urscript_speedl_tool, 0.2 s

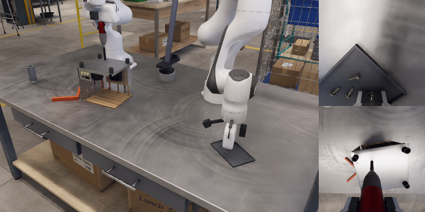R -270 297 1311, 0 100 1, 81 1 -58, 34. L 269 631 860, 1 100 0, 35 0 94, 6. Camera 1408, 0 48 88, 100 0 0

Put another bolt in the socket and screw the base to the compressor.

speedl(in_tool([0.000, 0.000, 0.000, 0.00, 0.00, 0.00]), a=5) # right
rq_move(254) # right
speedl(in_tool([0.000, -0.001, 0.004, 0.01, 0.04, 0.00]), a=5) # left
rq_move(191) # left
